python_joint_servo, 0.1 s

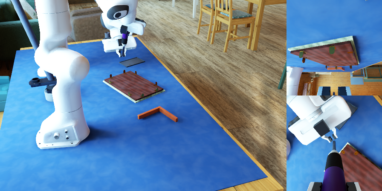R joints 33 0 16 133 42 29 -42, 421 86 281, 1 51 -86, 84 -47 -27, 31. L joints 3 6 8 154 80 45 29, 421 204 110, 0 -72 -70, 100 0 0, 10. Camera 60 -1442 758, 25 84 -49, 96 -29 -2
right.servo_j([0.582, 0.008, 0.281, 2.315, 0.726, 0.509, -0.727])
right.gripper.move(0.031)
left.servo_j([0.055, 0.096, 0.134, 2.690, 1.402, 0.782, 0.507])
left.gripper.move(0.010)

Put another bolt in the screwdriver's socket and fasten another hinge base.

right.servo_j([0.572, -0.018, 0.273, 2.310, 0.678, 0.547, -0.731])
right.gripper.move(0.000)
left.servo_j([0.037, 0.070, 0.114, 2.706, 1.349, 0.791, 0.504])
